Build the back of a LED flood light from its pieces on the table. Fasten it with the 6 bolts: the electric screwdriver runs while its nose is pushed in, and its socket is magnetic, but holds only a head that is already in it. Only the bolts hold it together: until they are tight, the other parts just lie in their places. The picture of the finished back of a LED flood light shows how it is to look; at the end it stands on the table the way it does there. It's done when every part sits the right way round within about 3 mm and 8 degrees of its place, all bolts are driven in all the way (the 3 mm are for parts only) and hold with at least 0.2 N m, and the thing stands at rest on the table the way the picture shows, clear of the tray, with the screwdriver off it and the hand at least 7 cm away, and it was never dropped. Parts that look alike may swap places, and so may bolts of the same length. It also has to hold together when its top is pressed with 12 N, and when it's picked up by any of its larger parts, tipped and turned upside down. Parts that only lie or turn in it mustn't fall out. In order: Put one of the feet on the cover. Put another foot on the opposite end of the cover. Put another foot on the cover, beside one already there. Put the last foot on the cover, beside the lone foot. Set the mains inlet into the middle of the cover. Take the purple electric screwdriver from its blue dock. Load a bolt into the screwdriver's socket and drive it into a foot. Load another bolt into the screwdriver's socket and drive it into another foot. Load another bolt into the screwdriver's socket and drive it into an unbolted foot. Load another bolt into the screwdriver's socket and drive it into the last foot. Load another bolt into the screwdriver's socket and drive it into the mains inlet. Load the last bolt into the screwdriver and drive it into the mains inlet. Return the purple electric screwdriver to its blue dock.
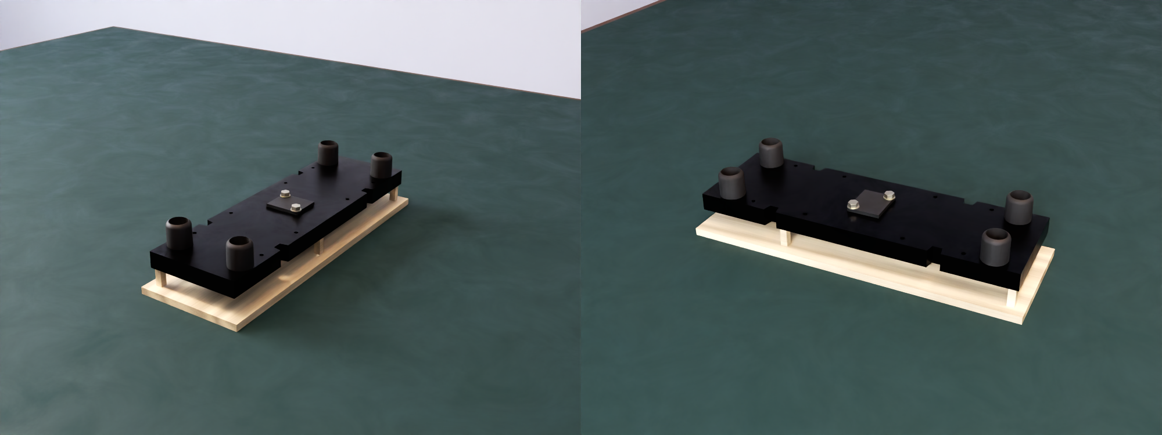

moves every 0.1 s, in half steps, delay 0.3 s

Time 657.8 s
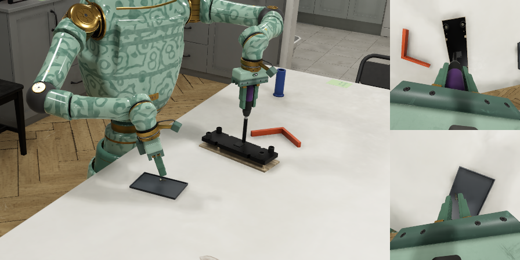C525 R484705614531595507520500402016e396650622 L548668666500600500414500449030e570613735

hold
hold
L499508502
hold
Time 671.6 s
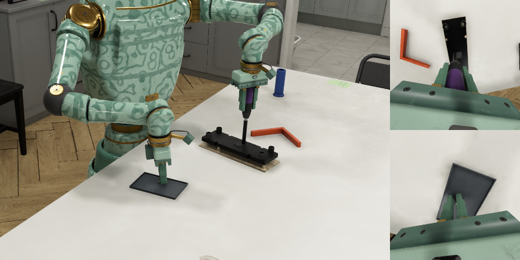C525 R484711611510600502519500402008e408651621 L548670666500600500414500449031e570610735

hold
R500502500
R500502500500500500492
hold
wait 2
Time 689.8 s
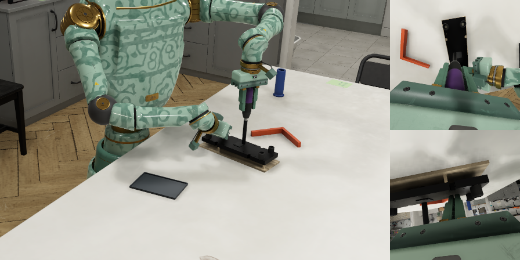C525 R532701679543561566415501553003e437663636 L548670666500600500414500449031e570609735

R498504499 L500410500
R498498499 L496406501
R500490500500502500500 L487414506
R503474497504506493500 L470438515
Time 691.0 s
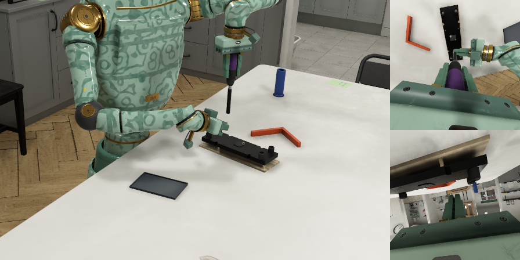C525 R532690677564538567427502569003e426669637 L533645673500600500414500449031e568590738

R498498499
hold
hold
hold
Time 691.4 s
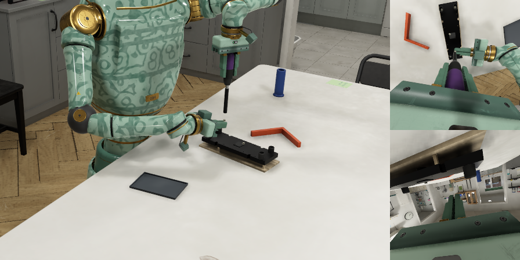C525 R531688677572526565433501574003e420674642 L531645674500600500414500448031e567590738

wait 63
L498506499
L498516499
L498522499
L498520499
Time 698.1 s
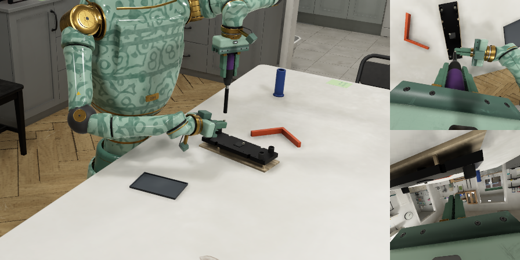C525 R531688677571526565432501574003e420674642 L531646674500600500414500448031e567590738

L498516499
L499510502
L499508502
hold
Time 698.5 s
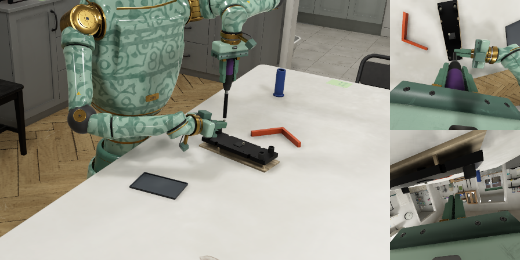C525 R531688677571526565432501574003e420674642 L531650674500600500414500449031e568592737

L500502500
L500502500
hold
hold
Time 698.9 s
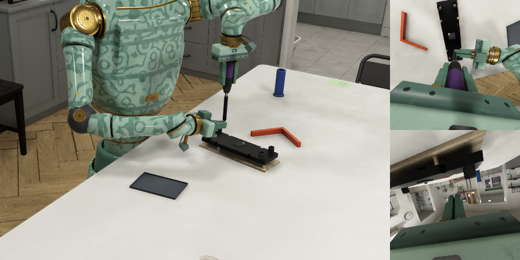C525 R531688677571526565432501574003e420674642 L531652674500600500414500449031e568594737

L497500501
hold
hold
hold
hold
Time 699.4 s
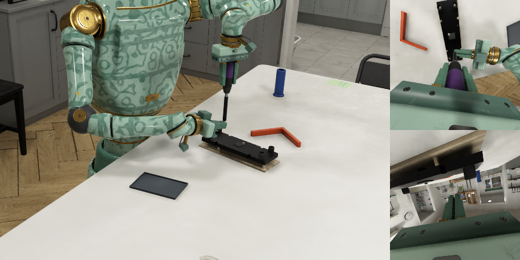C525 R531689677571526565432501574003e420674642 L531652674500600500414500449031e568594736

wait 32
L499500502
L499498502
L499498504
L498500506
hold
hold
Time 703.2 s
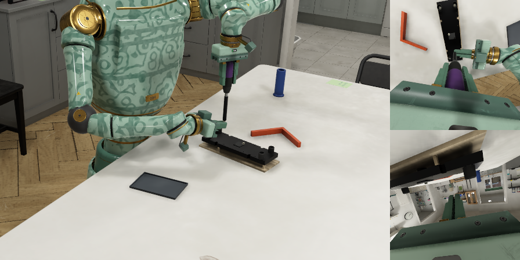C525 R531688677571526565432501574003e420674642 L531652674500600500414500448031e568594737

L497502501
L498502499
L499504497502514501500
L499504497502546501500e504530495
Re500504506 L498502499500574500500
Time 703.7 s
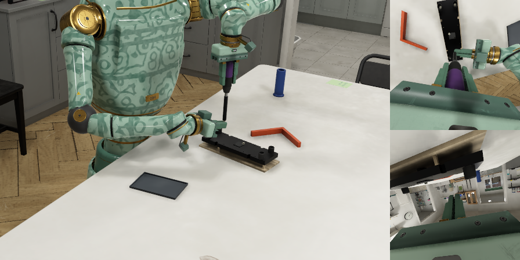C525 R531689677571526565432501574003e420674642 L531652674500600500414500448031e568594737

L499502502499586502500
L499502502499586502500
R500496500501500498500 L498498499498584499500
L497498501500584500500
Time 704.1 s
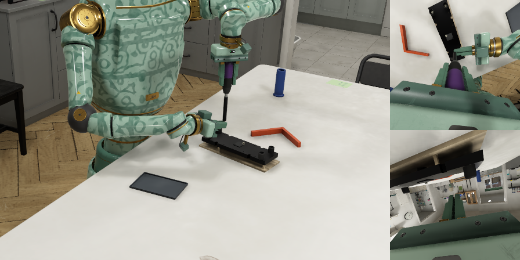C525 R531688677571526565432501574003e420674643 L531653674501600501403501475030e569598736

L497500501500584500500
L497500501498584499500
L497498501498586499500
L497498501500570500500e499532496
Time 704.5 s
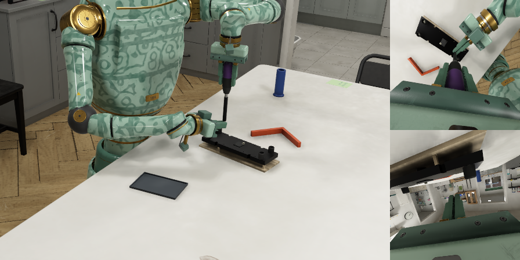C525 R531688677572526565433501574002e420675643 L530653674500600501407500536030e569604735

L500498500500538500500
hold
hold
hold
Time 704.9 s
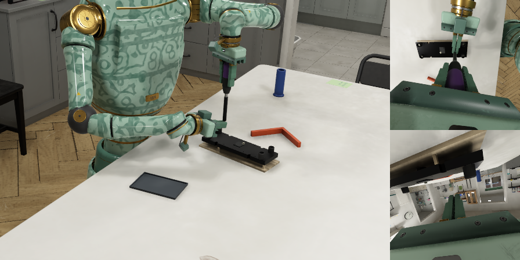C525 R531688677572526565433501574003e420675643 L530653675500600501442500581030e569610734

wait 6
L498498499498500499500
hold
hold
hold
hold
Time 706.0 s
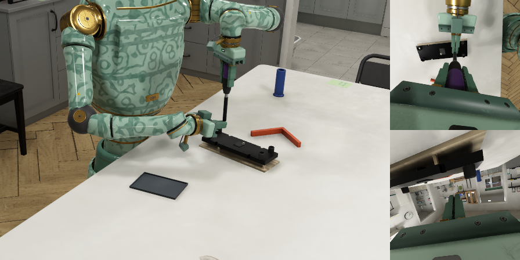C525 R531688677572525565433501574002e420675643 L530653675500600501445499584030e569611734

hold
hold
hold
hold
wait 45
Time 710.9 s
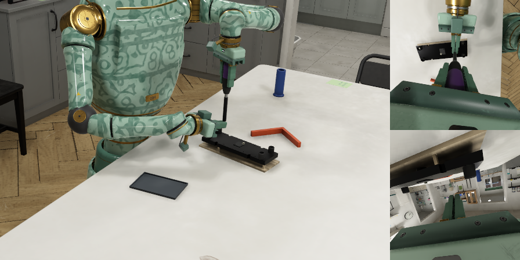C525 R531688677572525565433501574002e419675643 L530653675500600501445499584030e569611734

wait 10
R499500502500500500518
hold
hold
L499498502
R495498496 L499492502
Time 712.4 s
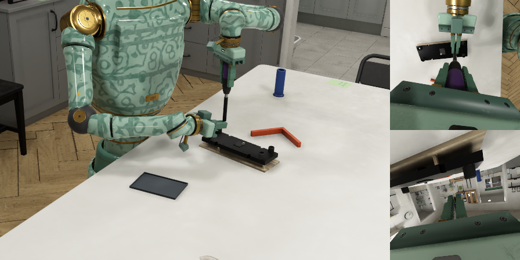C525 R531688677572525565433501574020e419675643 L530653675500600500445500584030e569611734

R489494490 L499482502
R481492483499500502493 L506476494
R478492478497500503500 L517478482
R484496480494500506488 L528492467
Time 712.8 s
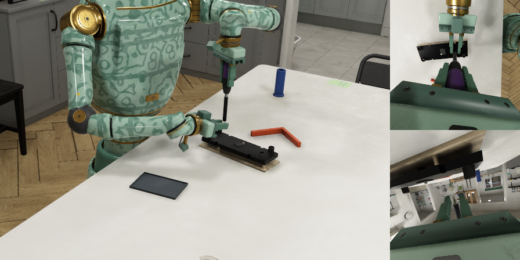C525 R531688677572525565433501574020e419675643 L530653675500600500445500584030e569611734

R496502488490500509500 L540512457
R506508496489500513500 L539530459
R513512498487500514500 L527540471
R513518500487500513500 L513542487
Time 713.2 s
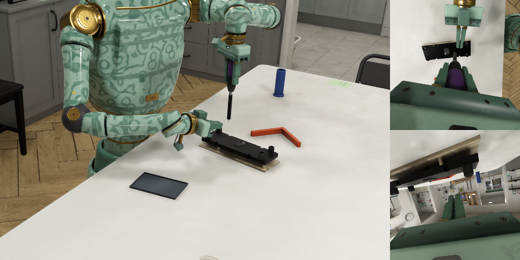C525 R527687672571530564433501574004e416673640 L535650670500600500446500584030e569609733

R511524506490498509500 L503538497
R512532508494500506500 L502532501
R511538510496500505500 L500524500
R509536510 L499516502
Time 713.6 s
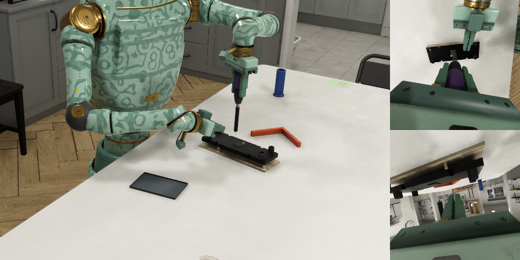C525 R530691672567541561432501574004e420669636 L540658665500600500445500584030e567616730

R504528506 L497510501
R501518504 L497506501
R499510502
R500506500
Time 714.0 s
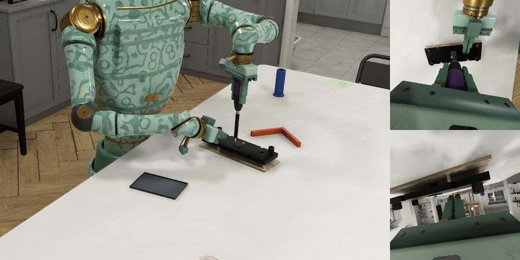C525 R532698674566545561432501573004e423671638 L540663665500600500445500584030e567620730

R500504500
hold
R499506502
hold
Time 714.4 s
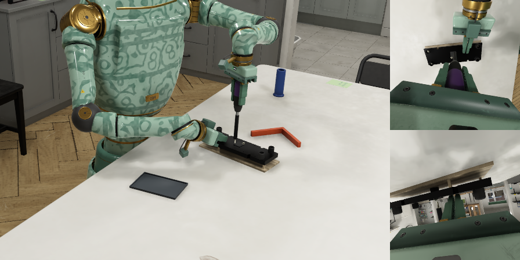C525 R532700674566545560432501573004e423672639 L540664665500600500445500584030e567621731

R497506501
hold
hold
hold
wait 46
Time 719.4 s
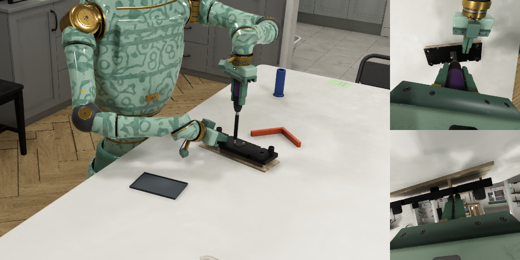C525 R532700674566544561432501574004e423672640 L540664665500600500445500584030e567621731

hold
L501500503
L501504504e501512503
L501506504
L499506502
hold
L497504501
hold
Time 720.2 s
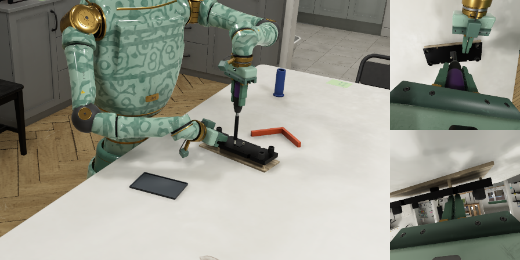C525 R532700674566544561432501574004e423672640 L540665665500600500445500584030e567623731

L500504500
hold
L500502500
L500502500
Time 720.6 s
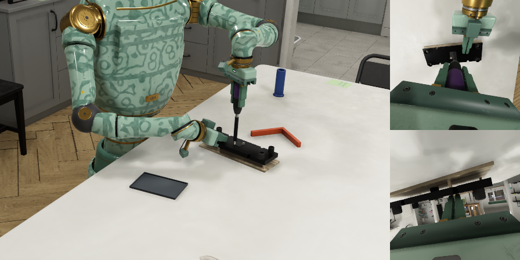C525 R532700674566544561432501574004e423672640 L540666665500600500445500584030e567623731

L500504500
L500506500
L499506502
hold
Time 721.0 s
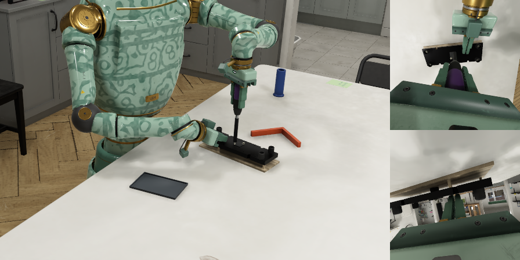C525 R532700674566544561432501574004e423672640 L540667665500600500445500584030e567624731

R500500500500500500500 L500498500
L500498500
hold
hold
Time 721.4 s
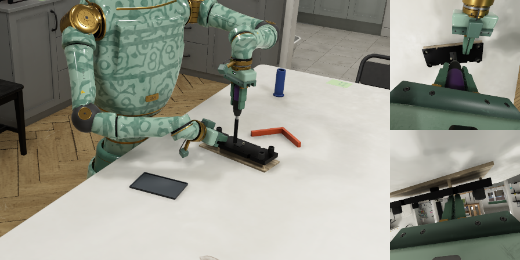C525 R532700674566544561432501574004e423672640 L540668665500600499445501584030e567625731

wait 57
L499500502
L499504502
L499508502
L500510500
hold
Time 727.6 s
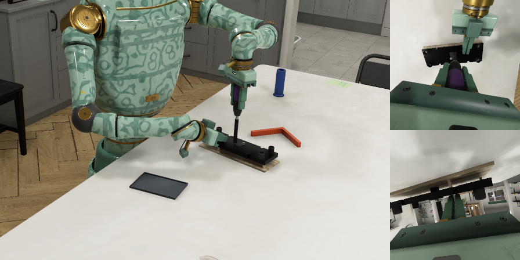C525 R532700674566544561432501574004e423672640 L540668665500600500445500584030e567625731

hold
L499508502
hold
L499510502
